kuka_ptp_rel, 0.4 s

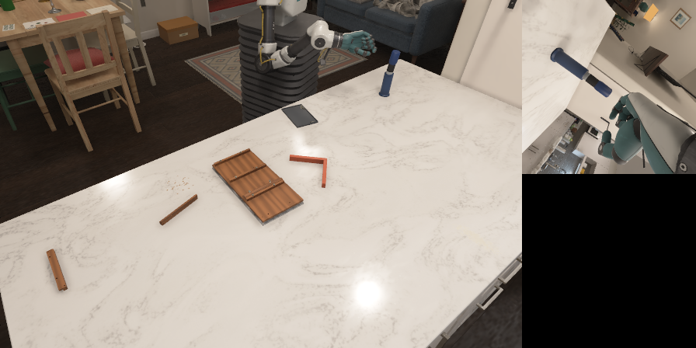R joints 7 15 134 39 -52 -102, 542 -199 222, 98 -15 -9, 14 99 -6, 13, tips 18 27 106, 17 67 108, 6 44 74, -10 41 66, -21 39 60. Torso joints 276. Base. Camera 983 -1593 832, -43 60 -67, 82 58 -1

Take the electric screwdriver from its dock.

PTP_REL {A1 -0.03, A2 0.10, A3 -0.03, A4 0.05, A5 0.10, A6 0.05}
GRIP(12.6)
SET_base({forward -20.1, left 58.9, turn_left 3.07})
